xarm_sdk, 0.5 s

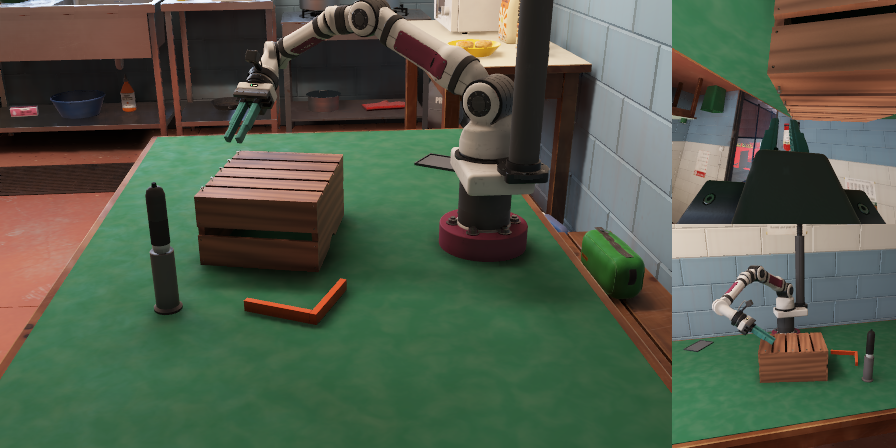R 489 -166 947, 35 77 -54, -91 42 1, 15. Camera 329 1348 1376, -3 -92 -39, -100 4 -2
arm.set_servo_cartesian([489.3, -166.0, 946.8, 178.5, 57.5, -115.9])
arm.set_gripper_position(160)

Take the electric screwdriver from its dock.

arm.set_servo_cartesian([500.5, -79.0, 957.0, 179.0, 24.3, -96.6])
arm.set_gripper_position(553)
